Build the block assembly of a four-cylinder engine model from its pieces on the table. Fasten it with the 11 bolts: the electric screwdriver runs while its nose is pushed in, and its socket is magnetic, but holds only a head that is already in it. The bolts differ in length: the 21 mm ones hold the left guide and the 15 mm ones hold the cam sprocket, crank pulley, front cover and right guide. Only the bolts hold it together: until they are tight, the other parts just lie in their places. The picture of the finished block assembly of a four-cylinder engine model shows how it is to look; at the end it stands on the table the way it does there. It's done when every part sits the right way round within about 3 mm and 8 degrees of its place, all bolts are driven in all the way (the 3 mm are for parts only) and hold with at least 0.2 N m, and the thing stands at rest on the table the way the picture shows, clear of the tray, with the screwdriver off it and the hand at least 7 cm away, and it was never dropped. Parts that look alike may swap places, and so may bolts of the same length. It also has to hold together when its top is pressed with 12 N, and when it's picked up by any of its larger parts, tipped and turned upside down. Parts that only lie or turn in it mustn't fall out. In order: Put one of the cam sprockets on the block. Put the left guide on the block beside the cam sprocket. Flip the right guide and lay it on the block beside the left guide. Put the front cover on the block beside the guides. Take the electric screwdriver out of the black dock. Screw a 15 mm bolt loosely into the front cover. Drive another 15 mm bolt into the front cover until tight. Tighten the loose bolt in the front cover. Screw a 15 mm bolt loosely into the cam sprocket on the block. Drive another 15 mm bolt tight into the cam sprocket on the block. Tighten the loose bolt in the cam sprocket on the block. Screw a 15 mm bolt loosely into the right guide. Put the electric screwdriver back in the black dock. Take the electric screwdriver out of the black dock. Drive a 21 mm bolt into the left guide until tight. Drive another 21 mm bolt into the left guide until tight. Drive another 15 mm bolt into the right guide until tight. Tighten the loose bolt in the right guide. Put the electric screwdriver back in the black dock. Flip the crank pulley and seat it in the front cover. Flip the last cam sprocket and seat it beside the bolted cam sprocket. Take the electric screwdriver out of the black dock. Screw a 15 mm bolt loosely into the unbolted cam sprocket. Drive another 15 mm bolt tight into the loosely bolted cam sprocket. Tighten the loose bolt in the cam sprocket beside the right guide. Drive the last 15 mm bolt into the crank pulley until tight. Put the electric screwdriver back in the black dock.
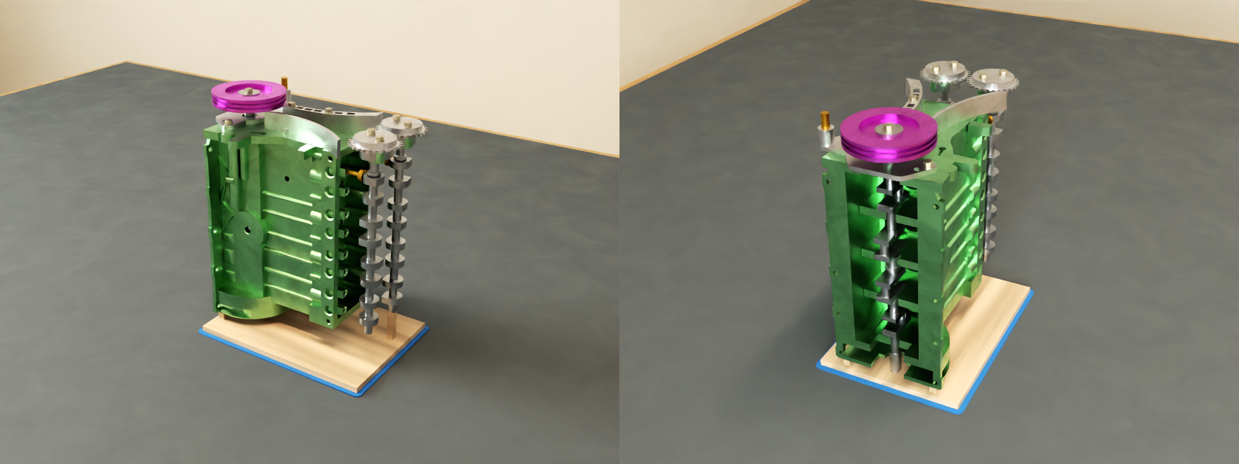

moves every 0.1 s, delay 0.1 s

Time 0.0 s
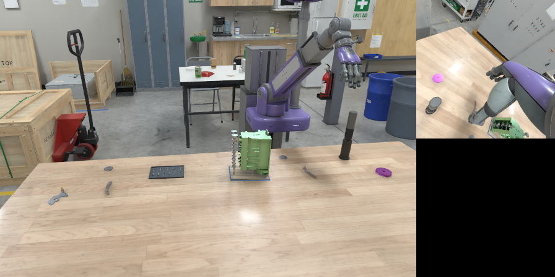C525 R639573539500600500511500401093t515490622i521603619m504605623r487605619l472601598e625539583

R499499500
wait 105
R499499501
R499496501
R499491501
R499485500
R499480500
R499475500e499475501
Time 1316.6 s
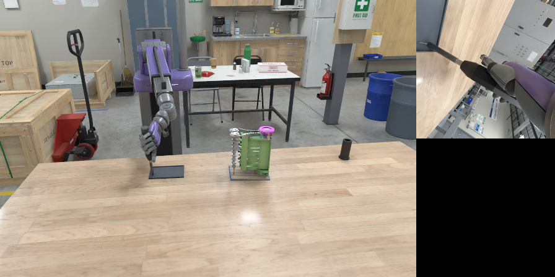C525 R427630505416534457549510413000t565596579i521544588m505535582r489532577l472539573e449599574

R510499507500501500500
R512499509500503500500
R512499510500505500500
R511499510500508500500
R510499511500511500500
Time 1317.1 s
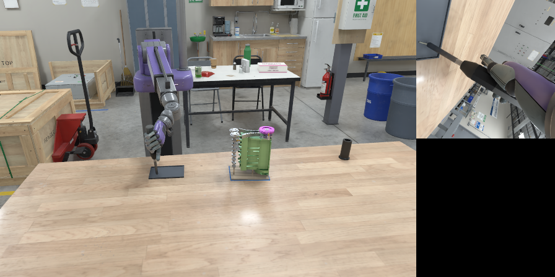C525 R432630508415533460546510412000t565596579i521544588m505535582r489532577l472539573e453599575

R510499511500512500500
R510499511500511500500
R510499511501511500500
R510499511501511500500
R510499511500512500500
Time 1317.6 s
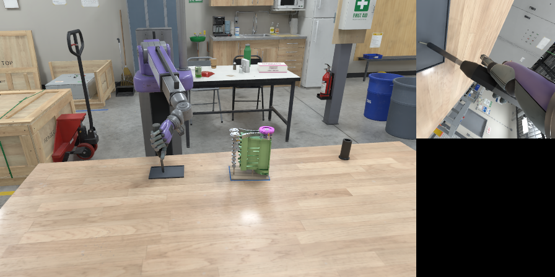C525 R437630515408534478527510404000t565596579i521544588m505535582r489532577l472539573e466599574

R510499511500511500500
R510499511500511500500
R509499511500511500500
R510499511500511500500
R510499511500511500500
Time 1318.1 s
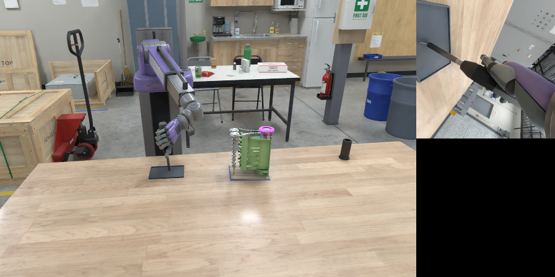C525 R442630521406533495508510401000t565596579i521544588m505535582r489532577l472539573e476600572

R510499510500510500500
R510499510500509500500
R511499510501506499500
R511499509501504499500
R510499508500502500500
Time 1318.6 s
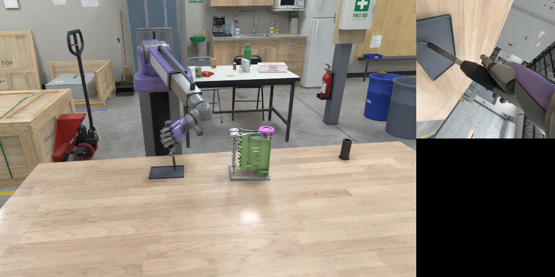C525 R447630526406534508495510401000t565596579i521544588m505535582r489532577l472539573e483600571

R508499506
R505499505
R502499504
R500499503
R500499502
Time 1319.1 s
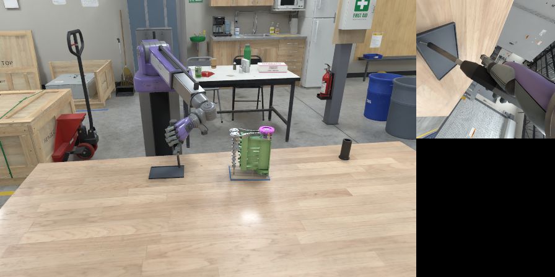C525 R451630529406533510493510401000t565596579i521544588m505535582r489532577l472539573e486600572

R500499502
hold
R499500500
R499499498
hold
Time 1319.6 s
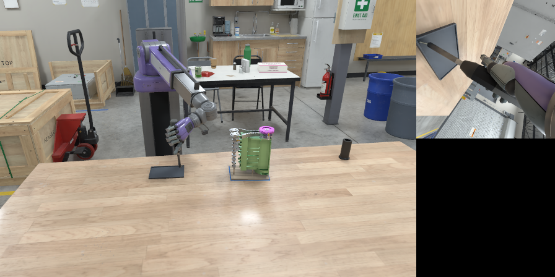C525 R451630529406533510493510401000t565596579i521544588m505535582r489532577l472539573e487600572

hold
hold
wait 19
R499495500501500499500
R499489500502499498500
R498488498505498494500
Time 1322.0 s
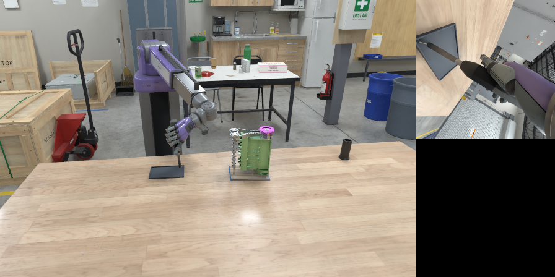C525 R452629529406534510494512401000t565596579i521544588m505535582r489532577l472539573e487598572

R496492495509497490500
R495498492511496487500
R495502492512496485500
R495505493512496484500
R494507493512496483500
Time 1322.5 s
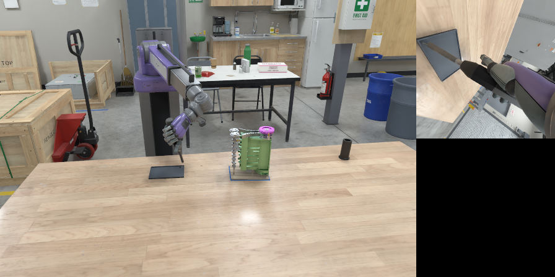C525 R450629525413549512503529404000t565596579i521544588m505535582r489532577l472539573e479587567

R492508491511496483500
R490509490511497483500
R487510488511496483500
R483513486511496483500
R478515482511496484500
